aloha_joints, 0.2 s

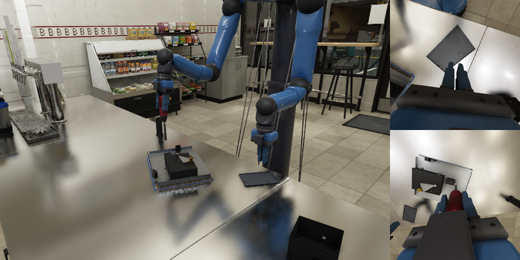R joints -5 23 93 0 -106 5, 594 -175 278, 17 2 -99, 0 -100 -2, 36. L joints 7 -5 97 0 -93 -3, 405 258 105, 0 1 -100, -8 100 1, 10. Torso joints 811. Base. Camera 1234 821 597, -60 -72 -35, -76 65 -3
[0.128, -0.080, 1.698, -0.002, -1.615, -0.047, 0.11, -0.079, 0.400, 1.616, 0.005, -1.849, 0.083, 0.38, 0.811, 0.000, 0.000, 0.000]

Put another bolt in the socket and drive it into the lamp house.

[0.126, -0.084, 1.683, -0.002, -1.593, -0.334, 0.11, -0.079, 0.400, 1.620, 0.005, -1.852, 0.083, 0.00, 0.811, 0.000, 0.000, 0.000]
